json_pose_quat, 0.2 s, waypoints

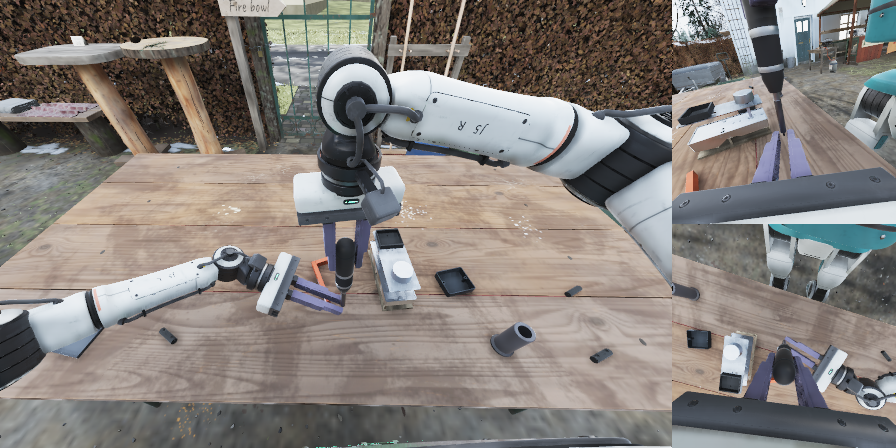R 375 -31 256, 0 0 -100, -9 100 0, 33. L 379 -19 74, -24 -90 -35, -96 26 -2, 14. Base. Head -3 46. Camera 151 -4 579, 69 -4 -72, -5 -100 0
{"right": {"position": [0.375, -0.031, 0.256], "rotation": [0.001, -0.043, 0.999, -0.001], "gripper": 0.033}, "left": {"position": [0.379, -0.019, 0.074], "rotation": [0.448, 0.495, -0.657, 0.350], "gripper": 0.014}, "base": [0.000, 0.000, 0.000], "head": [-0.051, 0.804]}

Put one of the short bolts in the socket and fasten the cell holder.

{"right": {"position": [0.375, -0.031, 0.257], "gripper": 0.023}, "left": {"position": [0.379, -0.016, 0.073]}, "head": [-0.048, 0.805]}
